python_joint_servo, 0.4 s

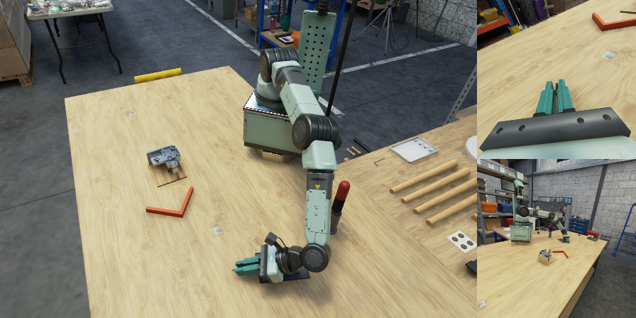R joints -31 90 -15 49 -47 71 -47, 599 34 25, 20 -86 -47, -97 -22 0, 11. Camera 1030 166 841, -71 -24 -66, -32 95 1
arm.servo_j([-0.542, 1.577, -0.263, 0.848, -0.812, 1.243, -0.814])
arm.gripper.move(0.011)

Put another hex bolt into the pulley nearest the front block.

arm.servo_j([-0.533, 1.345, -0.276, 1.152, -0.748, 1.140, -0.798])
arm.gripper.move(0.000)
